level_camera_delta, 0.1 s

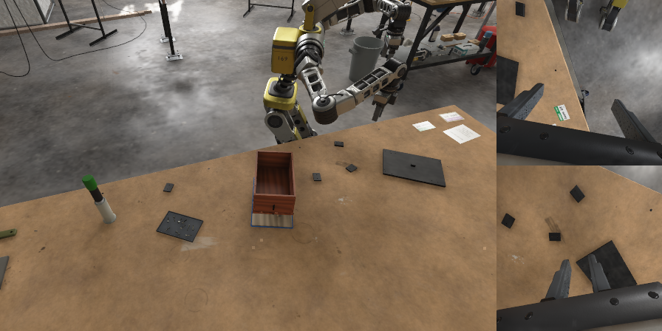R 527 721 1010, 0 100 0, 63 0 78, 28. L 641 640 1340, 0 100 0, 19 0 98, 110. Base. Camera 960, 0 71 71, 100 0 0

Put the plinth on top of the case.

R524515493500534500500 L500500500
